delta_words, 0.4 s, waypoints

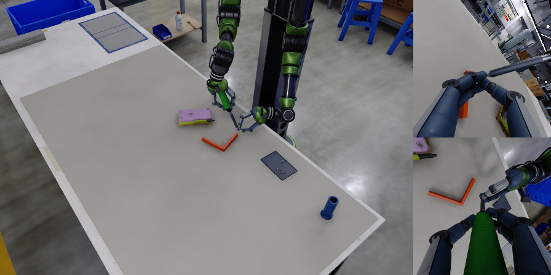R 90 1006 1148, 40 90 -17, 92 -39 5, 14, tips 0 -16 145, 12 15 146, -12 16 146. L 154 1130 1131, -83 31 -46, -54 -67 51, 0, tips 0 1 143, 12 0 145, -12 -1 144. Base. Camera 1995, 0 73 69, 100 0 0

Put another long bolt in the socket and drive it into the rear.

R left 2 up 2 away 2 tipaway 0 close 14t500523489i500486494m500479491 L left 1 tipaway 0t500477483i500519489m500518490 B500499500
